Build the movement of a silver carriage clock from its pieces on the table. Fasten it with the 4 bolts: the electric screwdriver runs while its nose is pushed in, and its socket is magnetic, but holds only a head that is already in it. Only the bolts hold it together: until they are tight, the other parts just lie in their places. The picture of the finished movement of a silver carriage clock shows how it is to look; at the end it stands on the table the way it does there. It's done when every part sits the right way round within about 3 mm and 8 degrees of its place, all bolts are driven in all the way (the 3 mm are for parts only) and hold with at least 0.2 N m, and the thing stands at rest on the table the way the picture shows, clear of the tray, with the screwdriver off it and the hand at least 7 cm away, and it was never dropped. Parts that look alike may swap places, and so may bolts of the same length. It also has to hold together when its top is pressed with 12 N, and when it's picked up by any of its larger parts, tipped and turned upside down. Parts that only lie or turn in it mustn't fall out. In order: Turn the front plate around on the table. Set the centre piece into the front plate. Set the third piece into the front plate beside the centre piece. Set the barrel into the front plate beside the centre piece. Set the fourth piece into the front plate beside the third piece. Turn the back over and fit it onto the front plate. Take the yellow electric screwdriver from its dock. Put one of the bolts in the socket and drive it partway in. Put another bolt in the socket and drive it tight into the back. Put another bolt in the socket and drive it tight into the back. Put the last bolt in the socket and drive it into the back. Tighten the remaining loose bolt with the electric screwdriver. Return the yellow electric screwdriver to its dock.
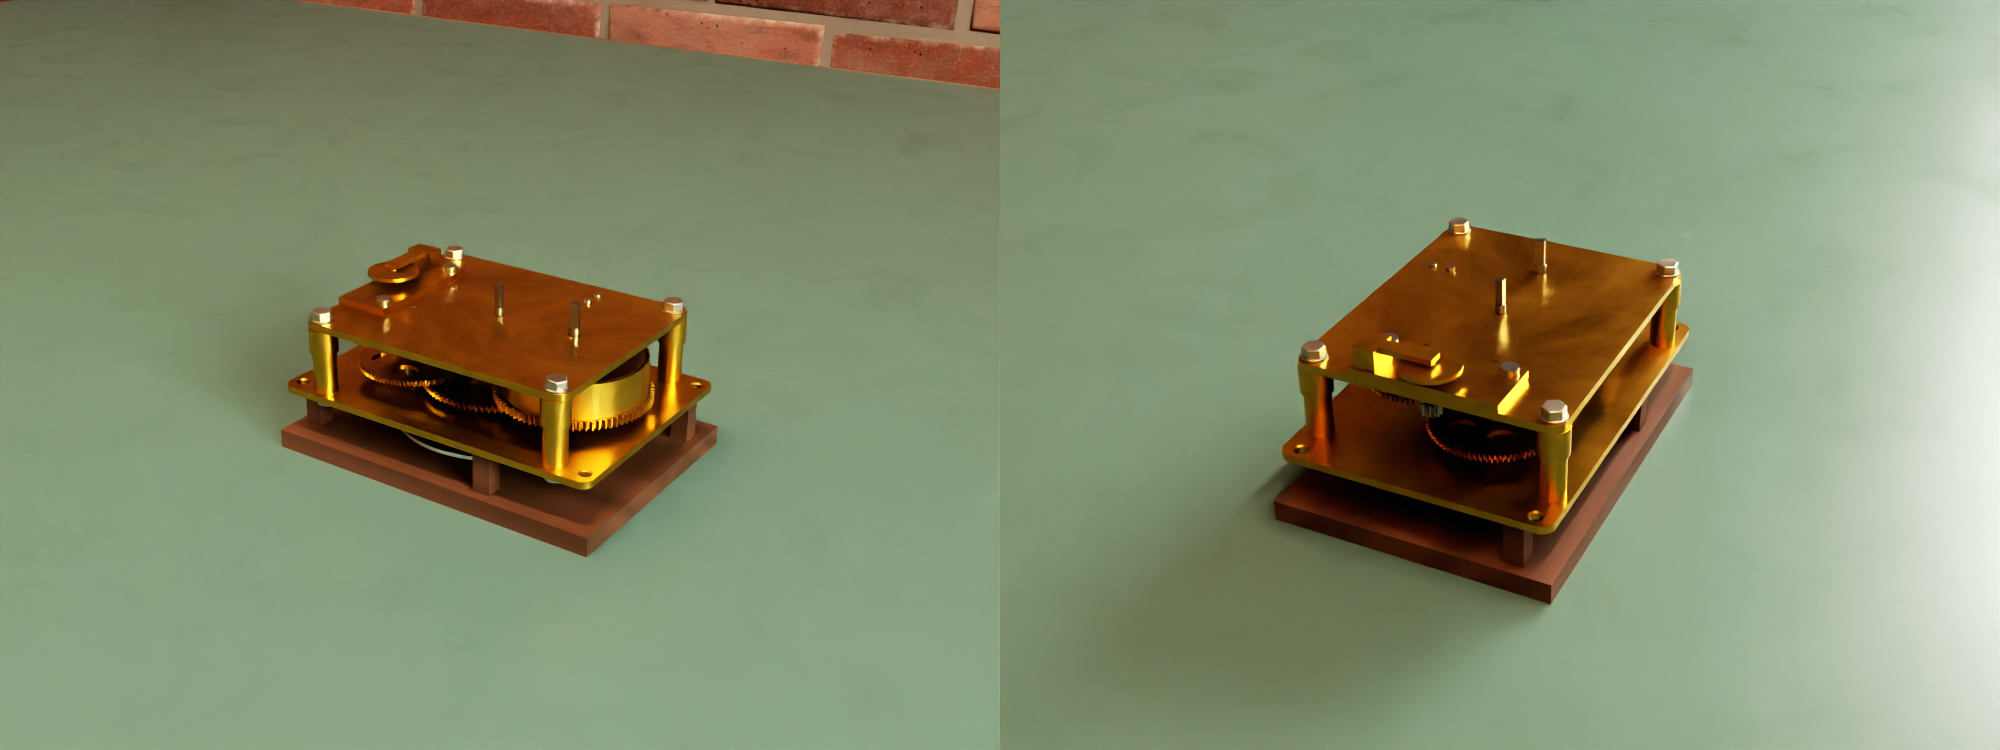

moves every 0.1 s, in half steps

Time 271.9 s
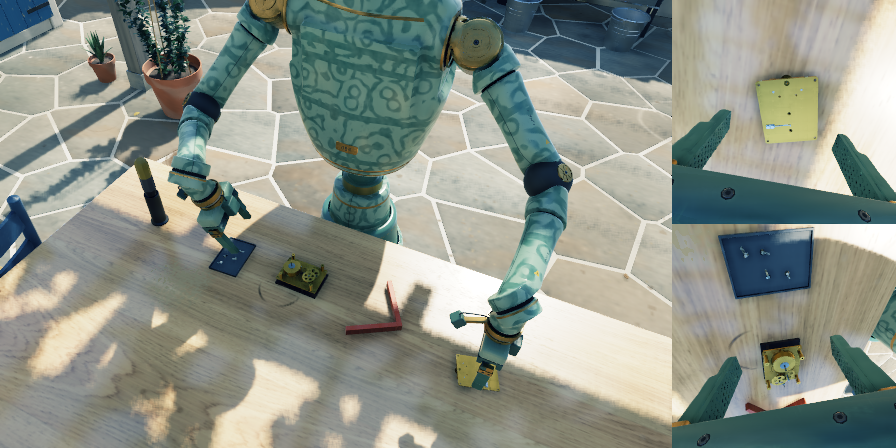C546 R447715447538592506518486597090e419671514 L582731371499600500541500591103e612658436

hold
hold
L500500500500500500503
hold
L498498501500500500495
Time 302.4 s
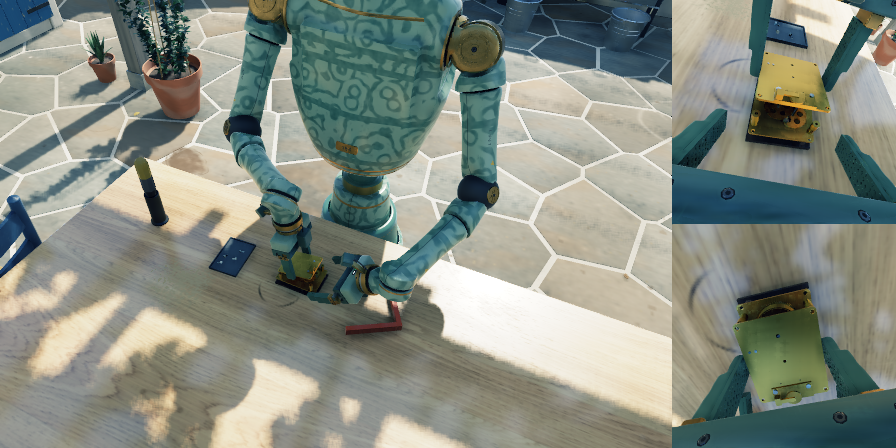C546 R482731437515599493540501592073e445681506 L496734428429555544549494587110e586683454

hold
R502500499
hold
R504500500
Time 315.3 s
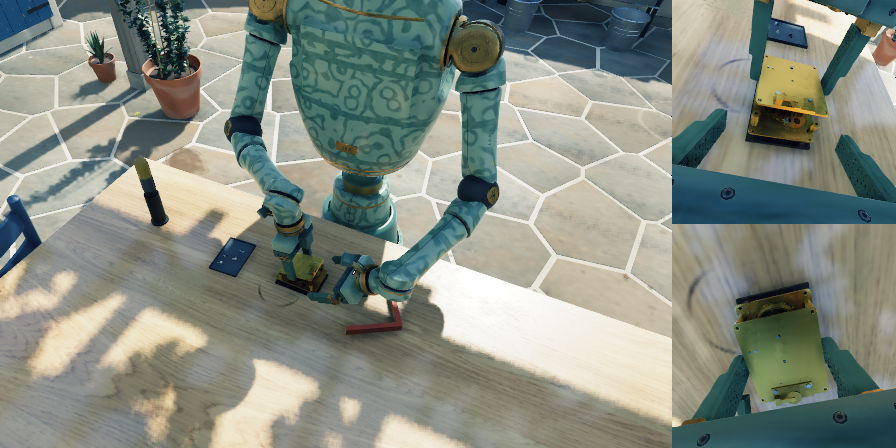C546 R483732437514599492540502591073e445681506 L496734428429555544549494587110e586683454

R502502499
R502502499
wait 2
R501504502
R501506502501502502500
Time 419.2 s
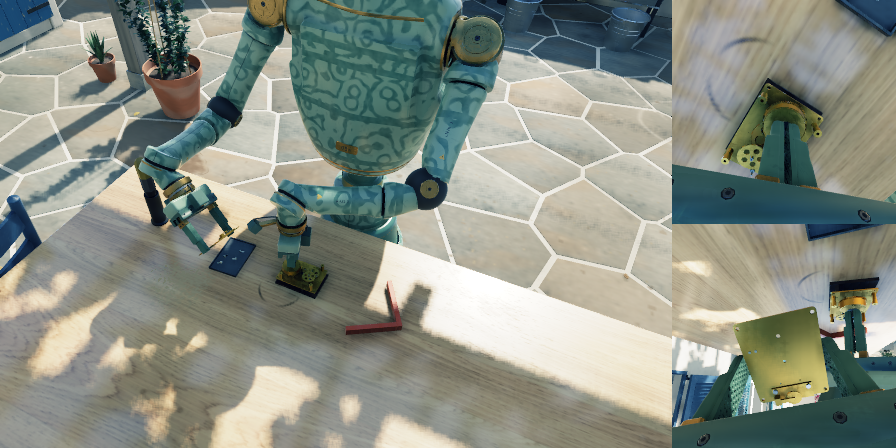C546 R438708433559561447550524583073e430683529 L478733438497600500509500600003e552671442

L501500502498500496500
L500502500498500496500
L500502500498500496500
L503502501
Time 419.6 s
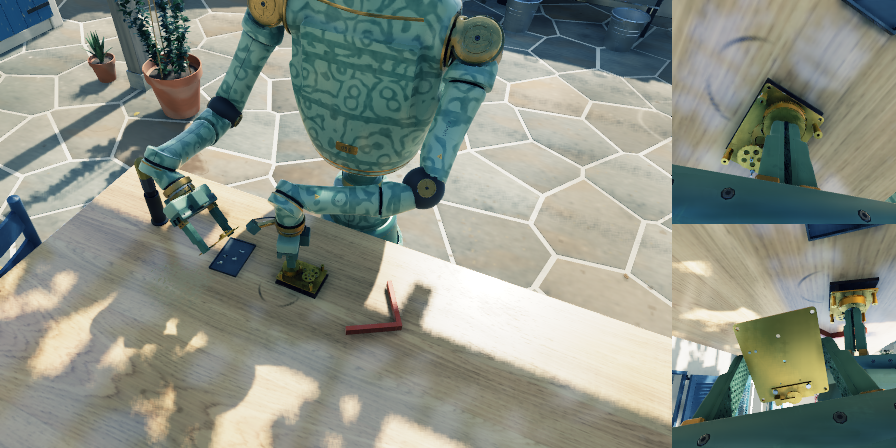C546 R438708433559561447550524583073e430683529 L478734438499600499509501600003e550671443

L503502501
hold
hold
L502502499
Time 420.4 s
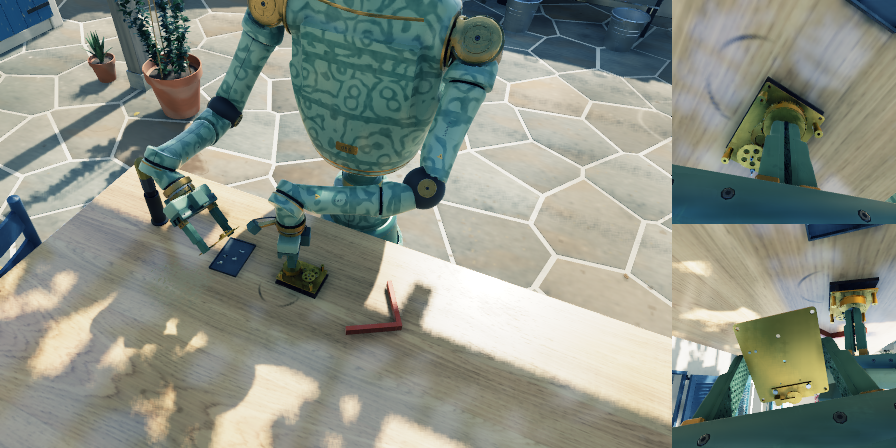C546 R438708433559561447550524583073e430683529 L478734438499600499509501600003e551671443

hold
hold
hold
hold
L503504501
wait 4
L502506499
hold
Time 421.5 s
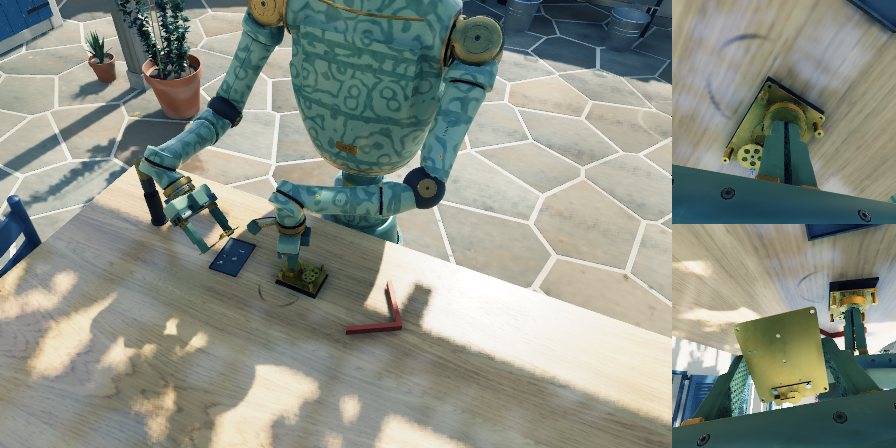C546 R438708433559561447550524583073e430683529 L479734438499600499509501600003e551671443

hold
hold
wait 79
L503504501497500499500
hold
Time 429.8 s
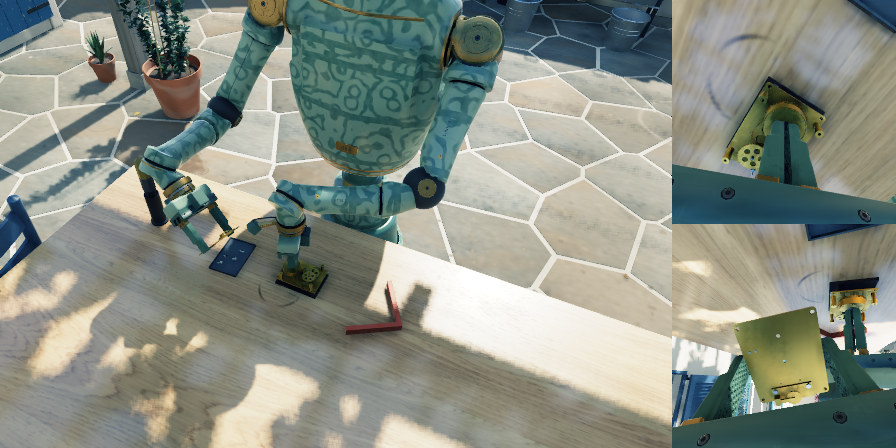C546 R438708433559561447550524583073e430683529 L478734438499600498509502600003e551671443

L503502501498500496500
L501500502498500496500
hold
L500500500497502499500
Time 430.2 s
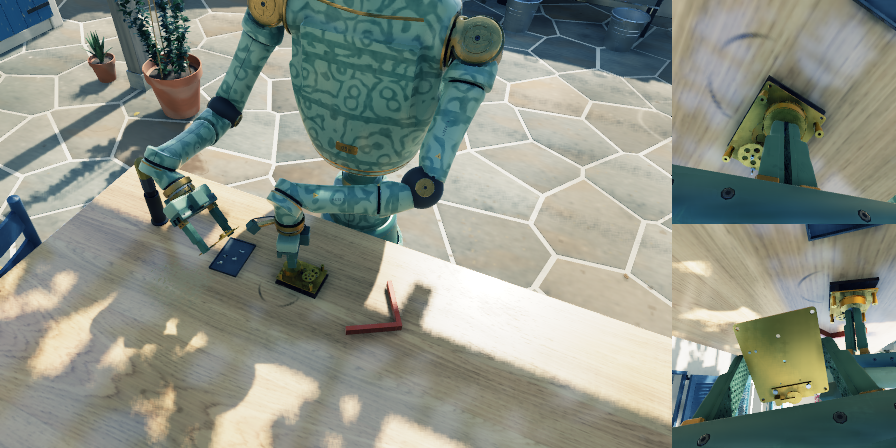C546 R438708433559561447550524583073e430683529 L479734438501600497509503600003e550671443

hold
L502500499500500500500
hold
hold
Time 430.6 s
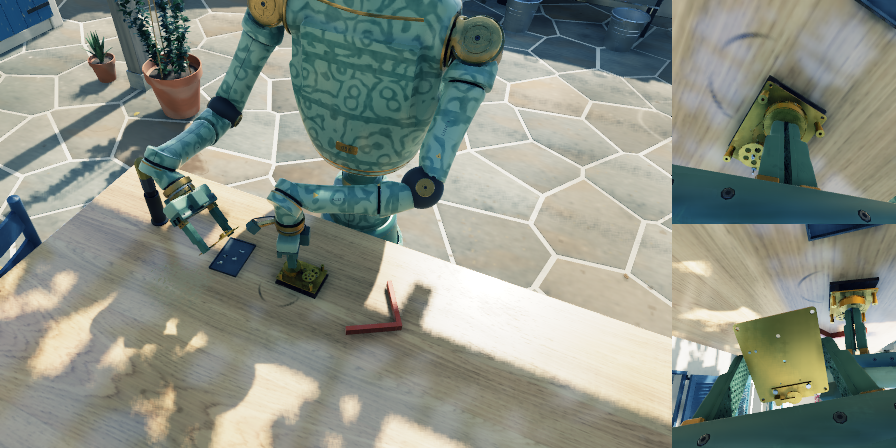C546 R438708433559561447550524583073e430683529 L479734438501600496509504600003e550671443

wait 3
L503500501
hold
hold
L500498500
hold
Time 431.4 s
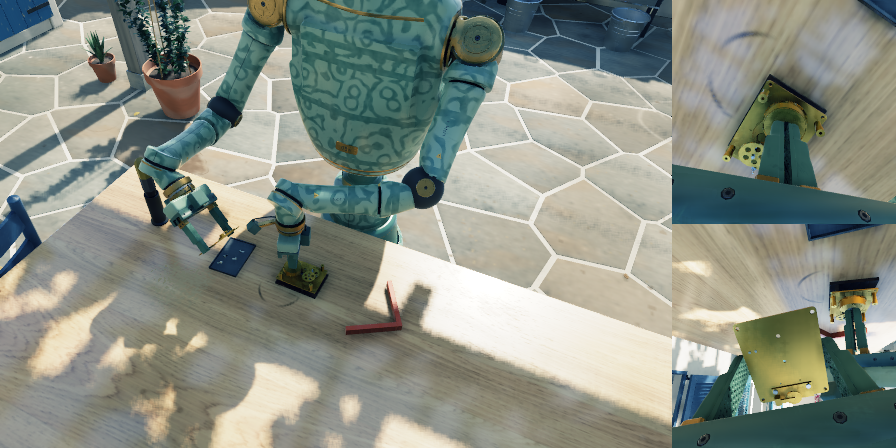C546 R438708433559561447550524583073e430683529 L479734438501600496509504600003e550671443

hold
hold
hold
hold
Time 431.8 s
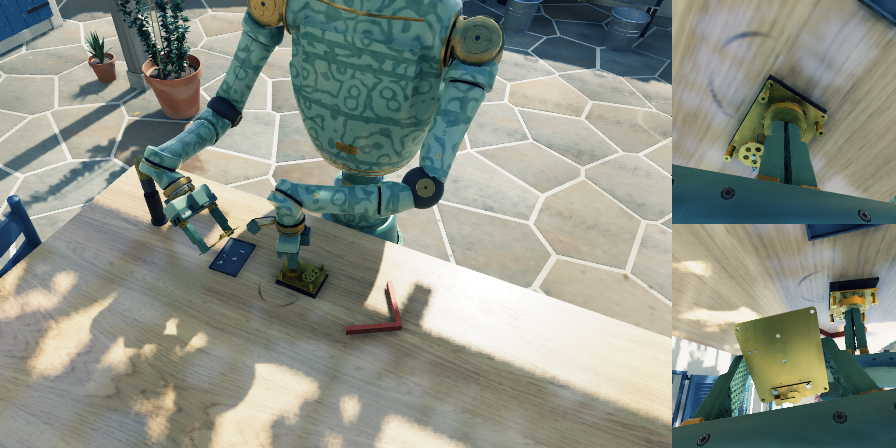C546 R438708433559561447550524583073e430683529 L479734438501600496509504600003e550671443

hold
hold
hold
hold
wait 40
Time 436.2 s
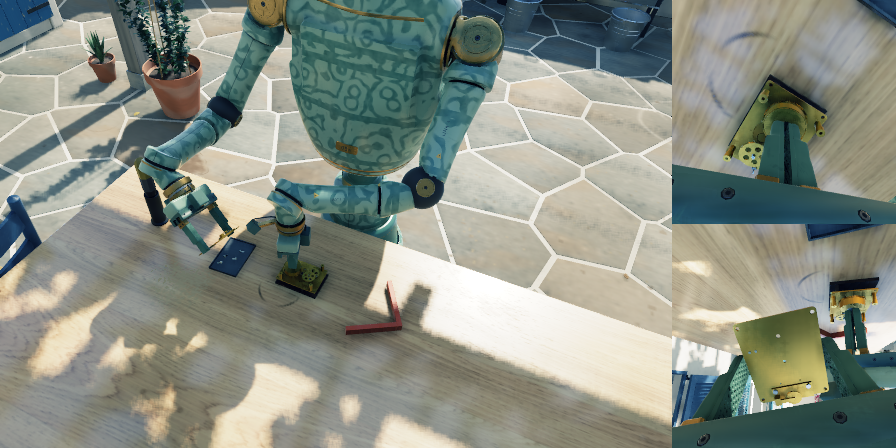C546 R438708433559561447550524583073e430683529 L479734438501600496509504600003e550671443

L500500500499498498500
hold
L500500500498500496500
hold
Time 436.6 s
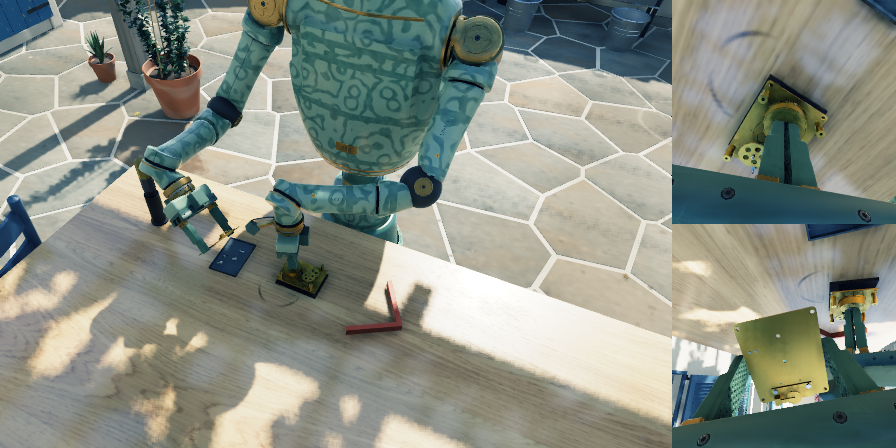C546 R438708433559561447550524583073e430683529 L479734438503600496509504600003e549670443

L500498500497500499500
L500498500497498499500
hold
L500500500499500498500
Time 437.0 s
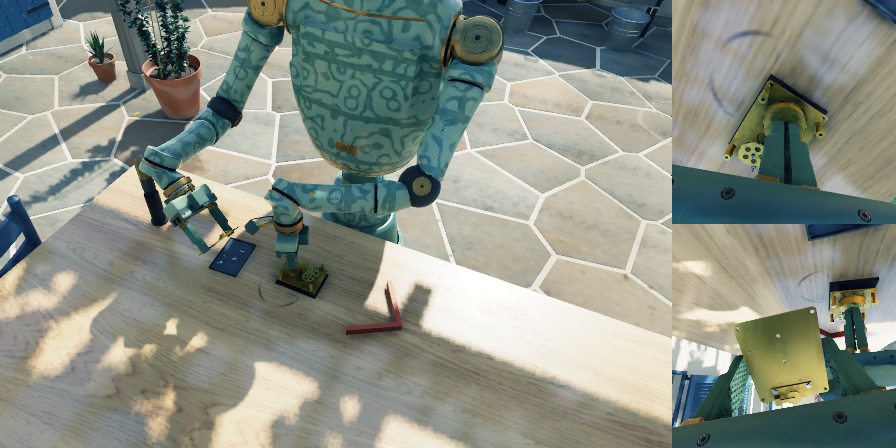C546 R438708433559561447550524583073e430683529 L479734438504600495508505600003e548670444

L501500502499500498500
hold
hold
hold
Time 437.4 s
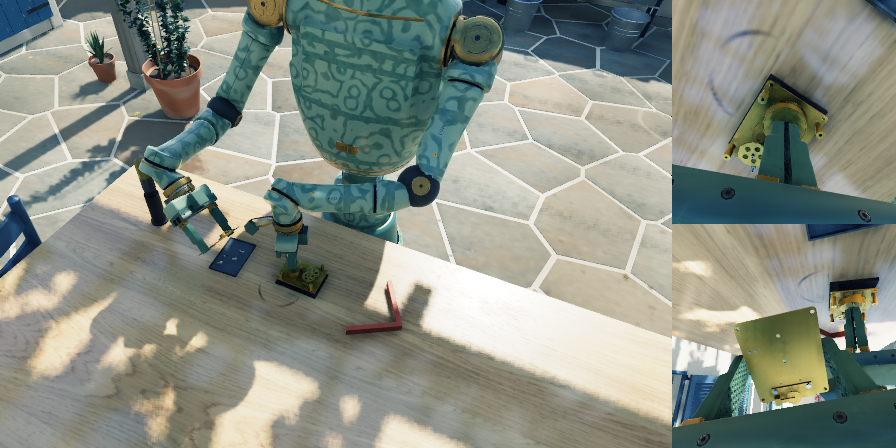C546 R438708433559561447550524583073e430683529 L479734438505600494508505600003e548670444

hold
hold
hold
hold
L500500500
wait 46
L500498500499498498500
L500498500499498498514
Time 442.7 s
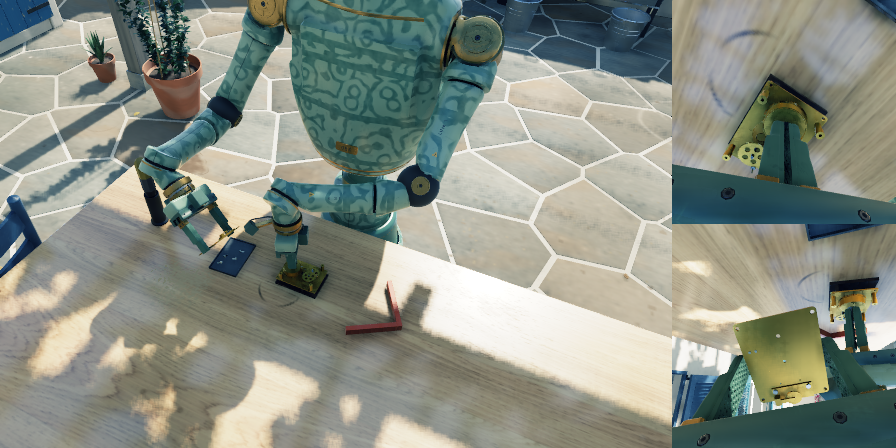C546 R438708433559561447550524583073e430683529 L479734438506600494508505600003e547670444

L500498500500500500511
hold
hold
hold
L501498502
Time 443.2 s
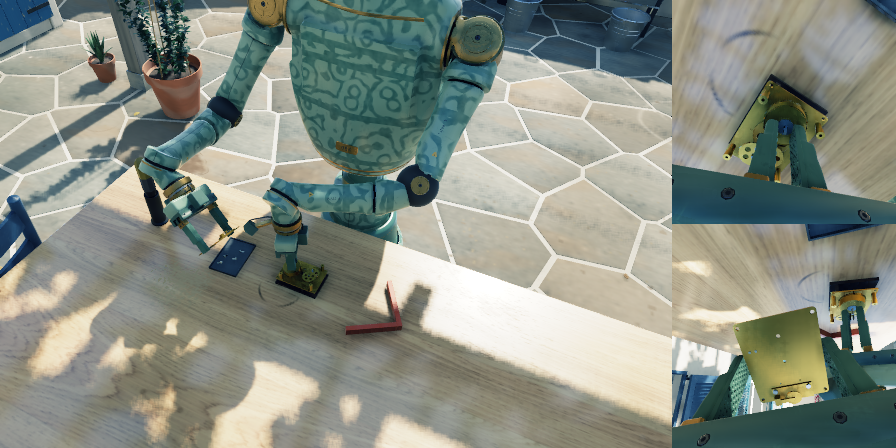C546 R438708433559561447550524583073e430683529 L479734438506600494508505600014e547670444

L501492502
L502478499
L509468496500500500510
L533468485
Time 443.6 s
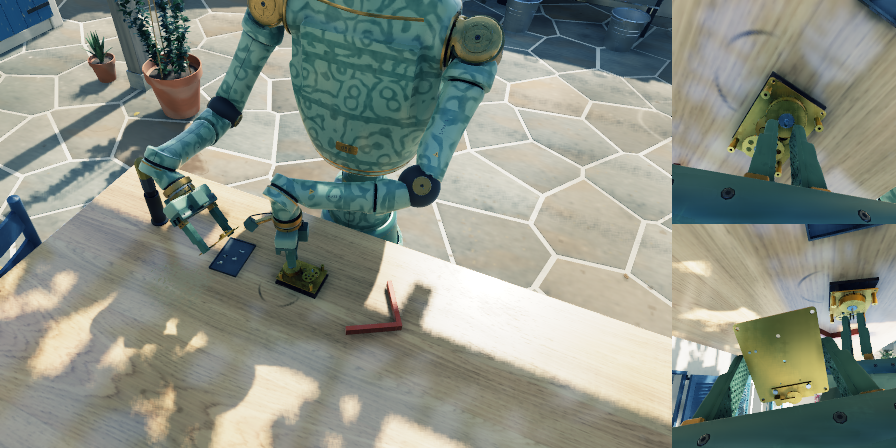C546 R438708433559561447550524583073e430683529 L479730437505600494508505600015e549669442

L558472473500500500522
L575480466503500503500
L579486466508504507514
L569488468515510518500
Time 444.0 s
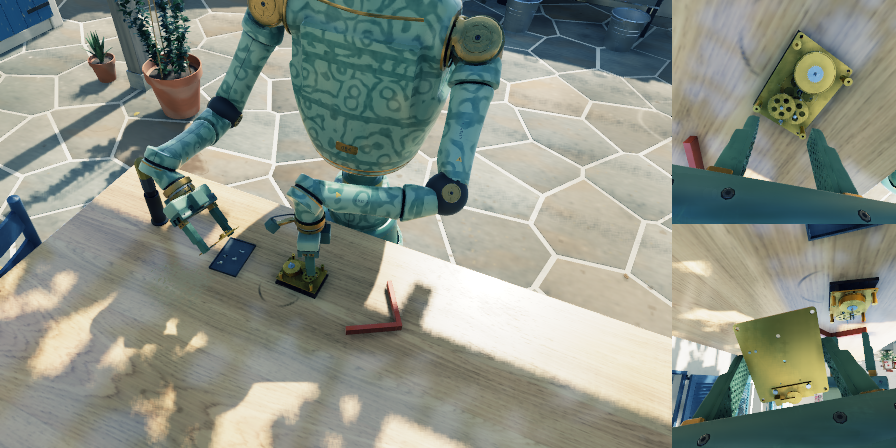C546 R438708433559561447550524583073e430683529 L493726431502600496508503600051e564669436

L554490473520516530516
L538490478526520543500
R503500501 L528486480529522553515
R510504502503500503500 L525484482528522556500
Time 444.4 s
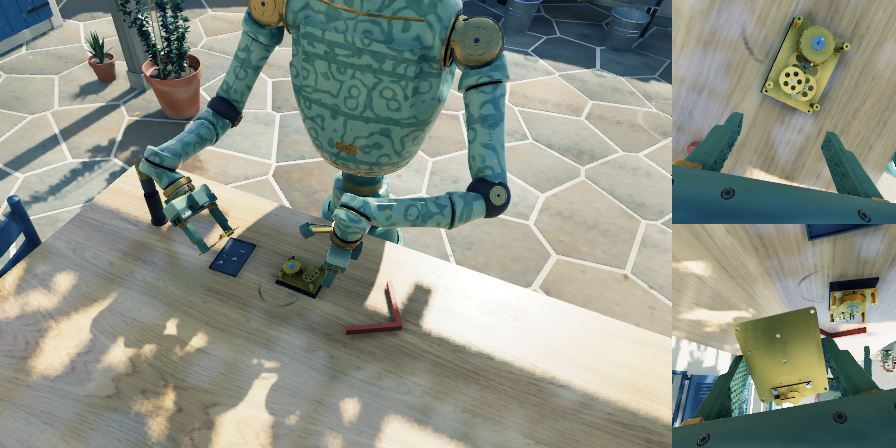C546 R438708433559561447550524583073e430683529 L502723426474595515523491597082e586670436

R521510503510498508500 L525482482527522558515e574510532
R537520505519498518500 L525482482524522562500
R553528506525500526500 L523484483521520561510
R570536508533500533500 L518490485517514552500
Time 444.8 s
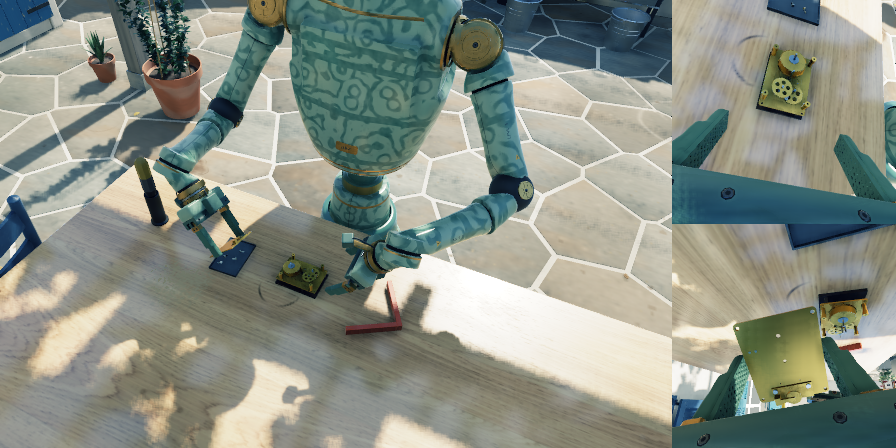C546 R445712434551574456547519586073e431683527 L507719422442573537543489590107e599672443

R577540509537498538500e524502456 L508498494513510543503
R577542509537498538500 L495512504509506529500
R575538510534500537500 L483524512505504515500
R570532510530500532500 L474532516
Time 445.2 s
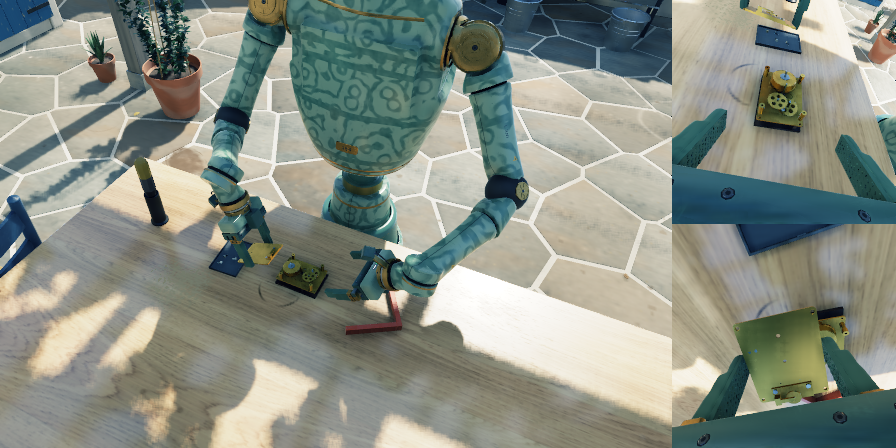C546 R461721436528594479542508590073e437683517 L506721422429555545550493587110e597676447

R568526509524500524500 L470536520
R560520506513500514500 L470536520500500500500
R554516502505500506500 L472534520
R552514503503500501500 L473532519
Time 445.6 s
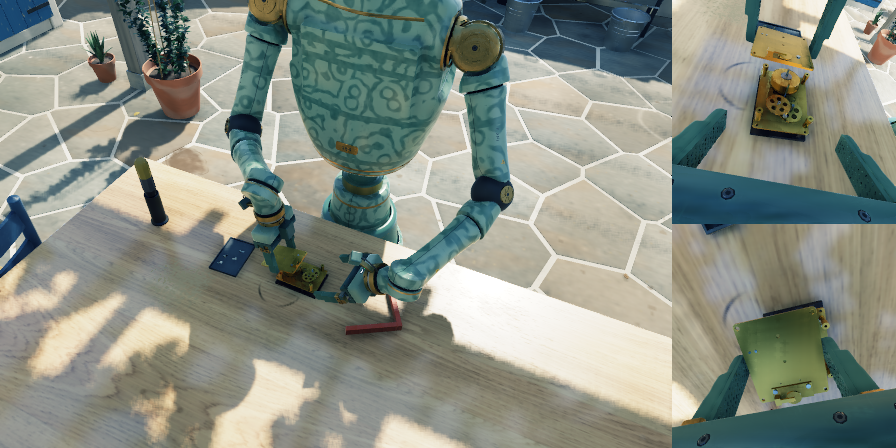C546 R474726437515598490542503591073e446683510 L500729426429554545550493586110e591679449

R549512502 L478526514
R538514502 L486516508
R527514501 L494510505
R513508500500500500500
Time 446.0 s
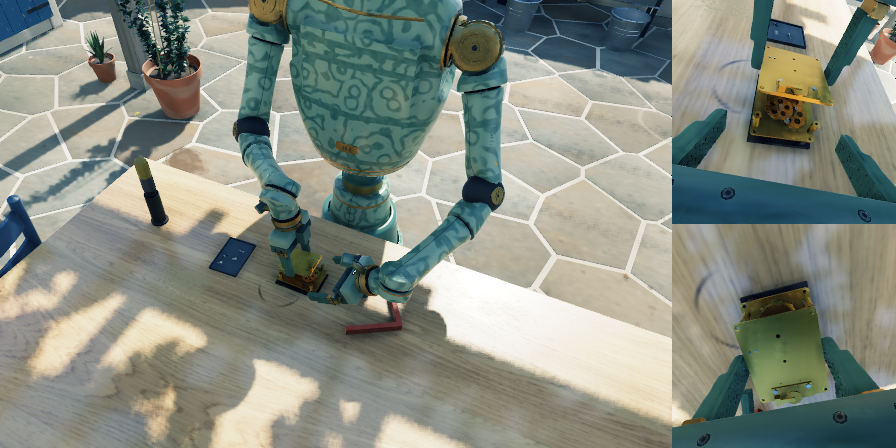C546 R483729437515598491542502591073e450684509 L496733428429555545550493586110e587681450

hold
hold
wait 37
R498500501
R496504500500498500500
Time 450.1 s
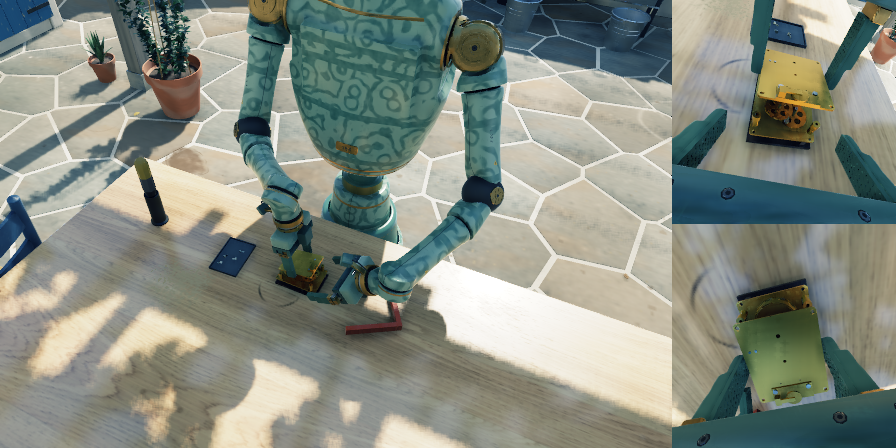C546 R483730437515598491542502591073e451684509 L496733428429555545550493586110e587681450

R496506500
R498506501500498500500
hold
R500502500
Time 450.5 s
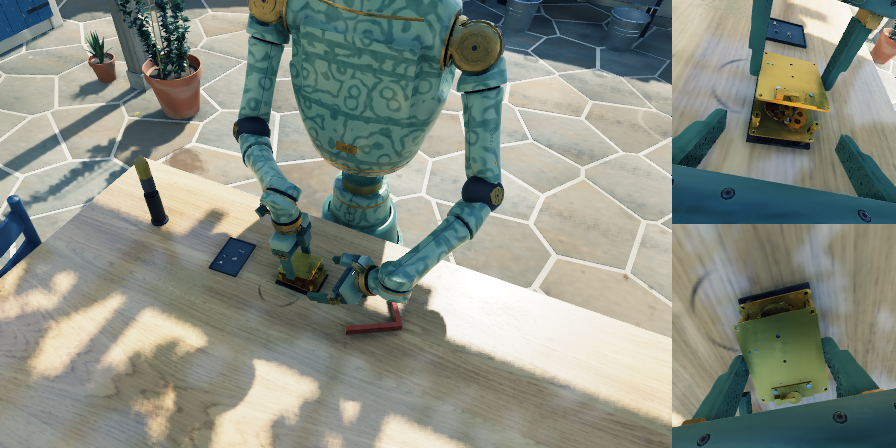C546 R482731437515598491540502591073e450684509 L496733428429555545550493586110e587681450

R500500500
hold
R503498501
hold
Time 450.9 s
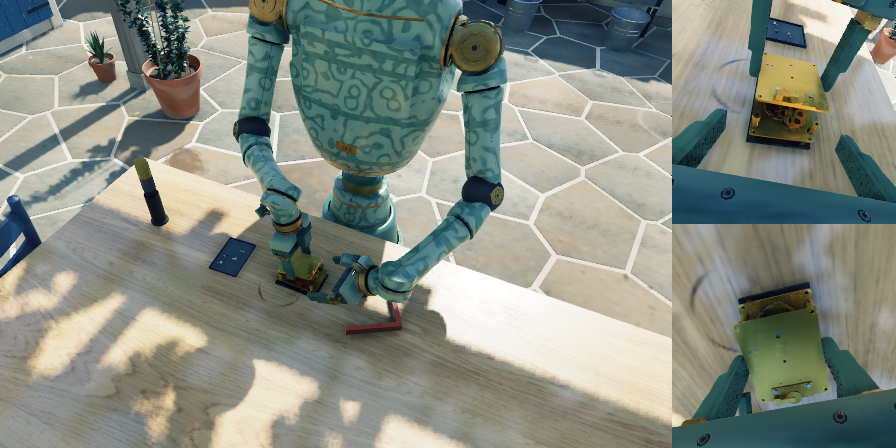C546 R482731437515598491540502591073e450684508 L496733428429555545550493586110e587681450

hold
R502498499
hold
R503500501
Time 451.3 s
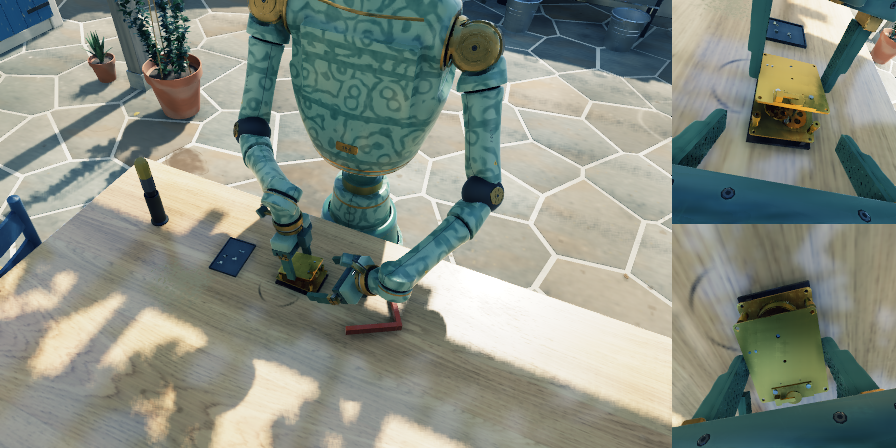C546 R483731437515598492540502591073e451684508 L496733428429555545550493586110e587681450

R503500501
hold
R502498499
R502498499
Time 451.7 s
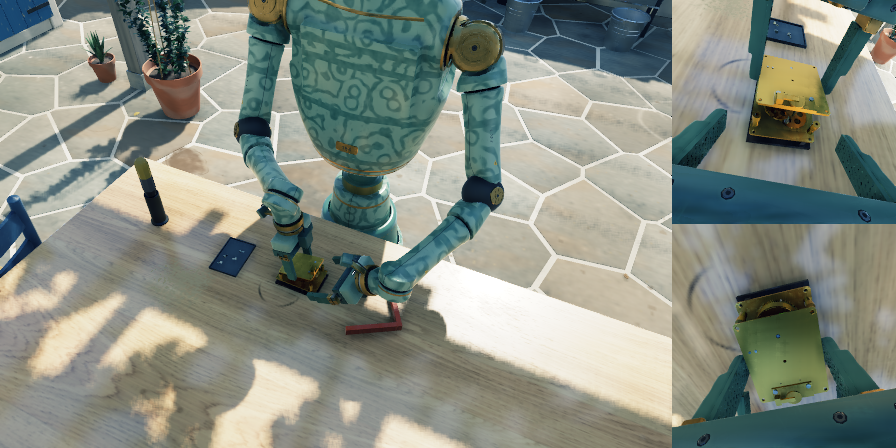C546 R483732437515598492540502591073e451684508 L496733428429555545550493586110e587681450

hold
hold
R501500502
hold
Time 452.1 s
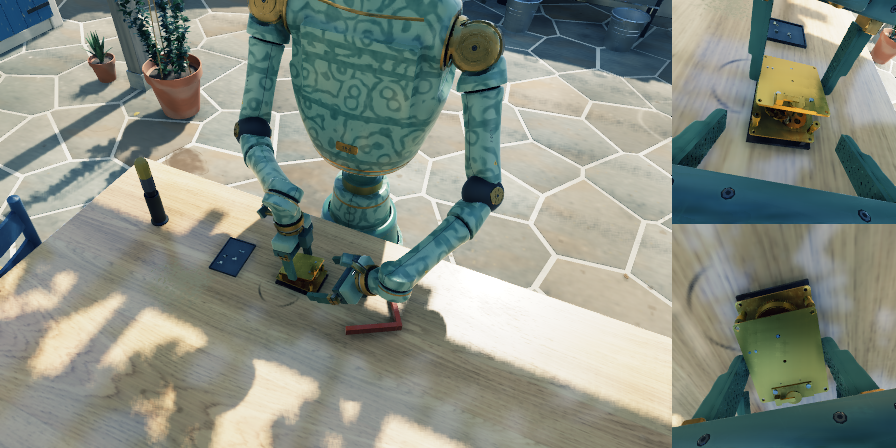C546 R483732437515598492540502591073e451684508 L496733428429555545550493586110e587681450

R499500503
hold
R499500503
R498502501
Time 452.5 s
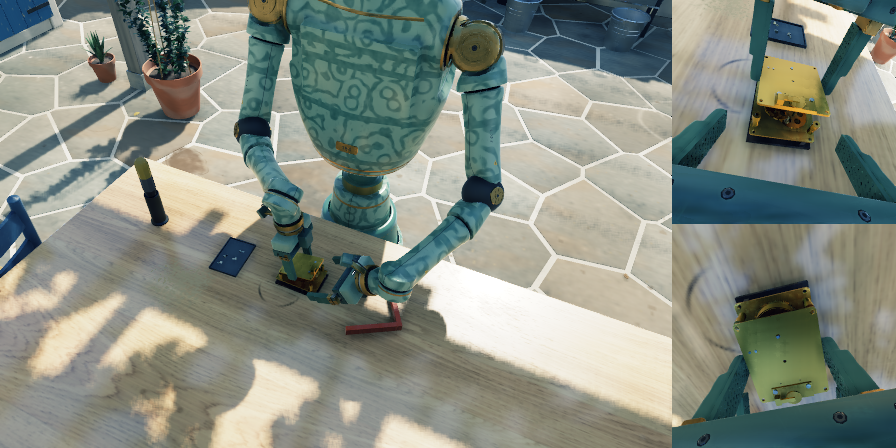C546 R483732437515598491540502591073e451684508 L496733428429555545550493586110e587681450

R500502500
hold
R503500501
hold
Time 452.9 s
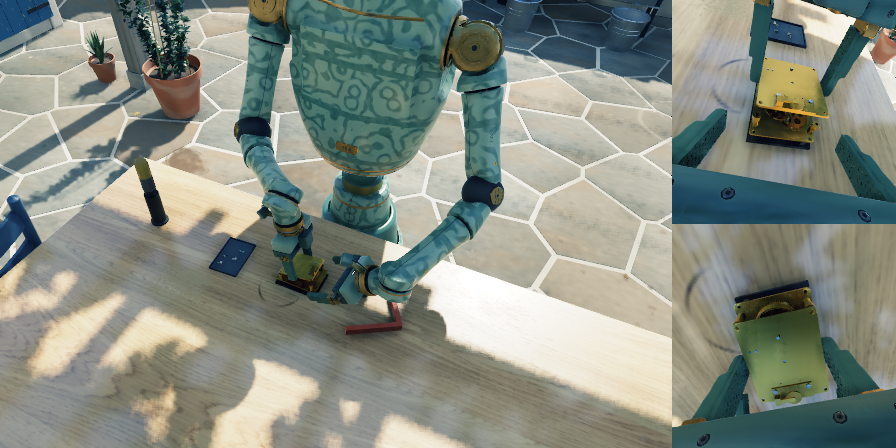C546 R483733437515598491540502591073e451684508 L496733428429555545550493586110e587681450

R502500499
R502498499
R500498500501500502500
hold
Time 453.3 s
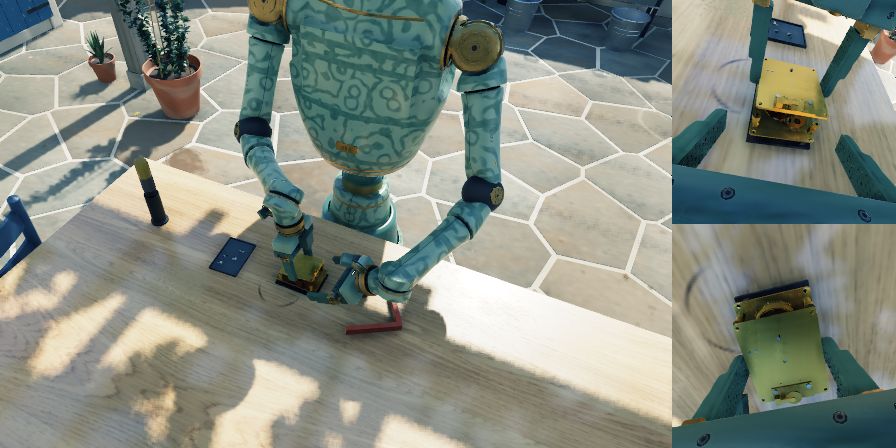C546 R483733437514599492540502591073e451684508 L496733428429555545550493586110e587681450

R498498501502500504500
R499498503503500507500
R499498503504500509500
R500498500504500509500
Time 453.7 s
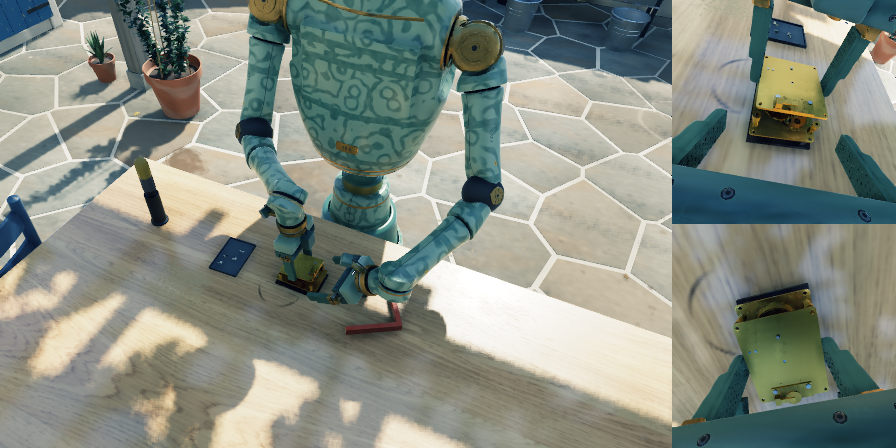C546 R483733437509599494540502591073e452684507 L496733428429555545550493586110e587681450

R500498500504500509500
R501498502502500510500
R501498502502500510500
R500500500503500507500
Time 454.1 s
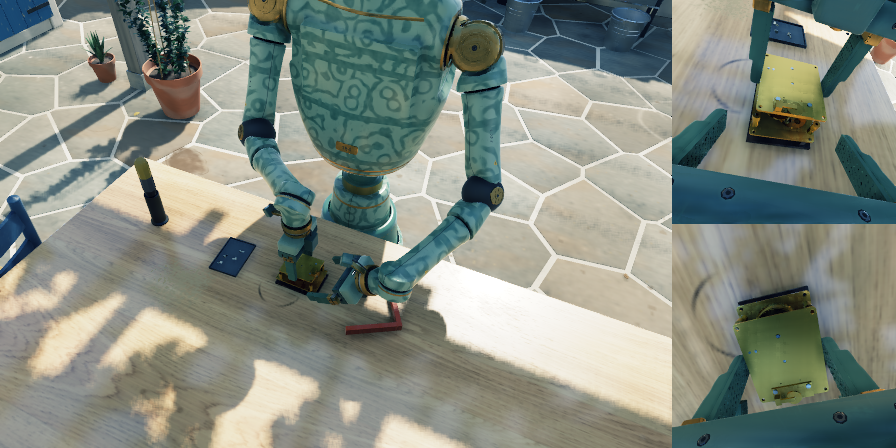C546 R483733437503600497540502592073e454683505 L496733428429555545550493586110e587681450

R500500500
R500500500502500504500
R501502502
R501504502501500502500
